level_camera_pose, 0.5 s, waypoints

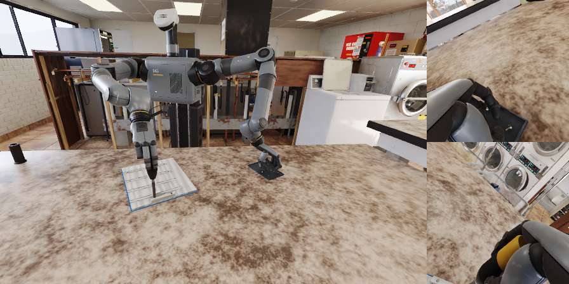R -200 318 582, 3 100 -3, 33 -4 -94, 27, tips 17 27 123, 26 70 125, 6 70 124, -14 42 56. L 265 465 783, -5 97 -25, -100 -5 1, 1, tips 17 -34 108, 25 -59 109, 6 -44 74, -13 -40 67. Base. Camera 1245, 1 38 92, 100 -2 0
R450579395503600497533496406027t500500500i500500500m500500500r500500500 L566616446495597475400495501001t500500500i500500500m500500500r500500500 B500500500

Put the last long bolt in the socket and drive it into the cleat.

R450579396503600496533495406011t505533487i500484495m499484494 Lr500500499
